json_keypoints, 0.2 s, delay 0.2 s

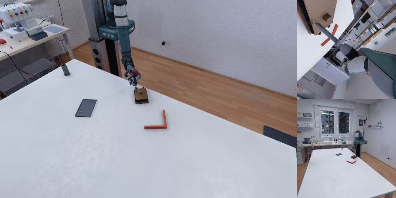R 509 -493 166, 14 -99 -2, 99 14 6, 0, tips 35 65 102, 20 40 64, 5 40 63. Base. Camera 942 -1101 780, -31 63 -71, 89 46 2
{"arm": {"points": [492.3, -374.1, 168.9, 499.6, -494.3, 165.5, 519.3, -491.4, 166.7], "thumb": [34.7, 64.8, 102.4], "index": [20.4, 39.7, 64.4], "middle": [5.4, 40.0, 63.4]}, "base": [0.0, 0.0, 0.000]}

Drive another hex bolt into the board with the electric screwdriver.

{"arm": {"points": [490.9, -375.0, 168.9, 498.1, -495.2, 165.4, 517.9, -492.4, 166.6], "thumb": [34.2, 65.6, 102.0], "index": [21.2, 48.8, 57.6], "middle": [5.8, 45.2, 59.8]}, "base": [0.2, 0.0, 0.000]}
